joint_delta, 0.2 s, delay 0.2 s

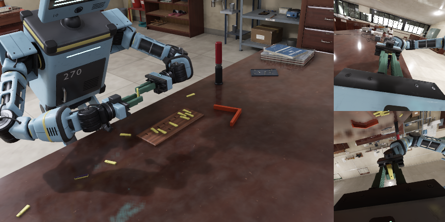R joints 88 36 -63 90 -33 44 -81, 551 -14 207, 0 100 0, -100 0 0, 26. L joints 89 35 -61 92 -36 43 -76, 551 6 233, 0 -100 0, -100 0 0, 11. Torso joints 358. Base. Camera 1442 -632 731, -67 57 -48, 68 73 -8

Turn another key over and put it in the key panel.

R500500500500500500500474 L500500500500500500500490 B500500500
